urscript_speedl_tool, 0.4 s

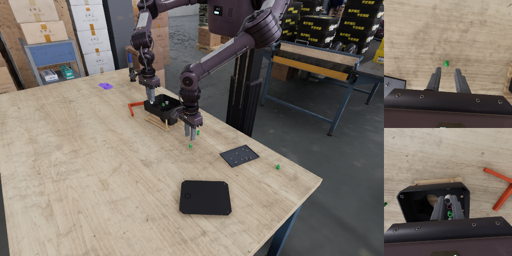R -206 497 1015, 0 100 0, -76 1 65, 15. L -2 570 792, 0 100 1, -63 -1 78, 28. Base. Camera 1394, 1 55 83, 100 -1 0

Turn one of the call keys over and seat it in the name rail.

speedl(in_tool([0.001, -0.001, 0.047, -0.02, 0.00, -0.01]), a=5) # right
rq_move(254) # right
speedl(in_tool([0.000, -0.001, 0.015, 0.00, 0.00, 0.00]), a=5) # left
rq_move(189) # left
set_base([0.000, 0.000, 0.000])
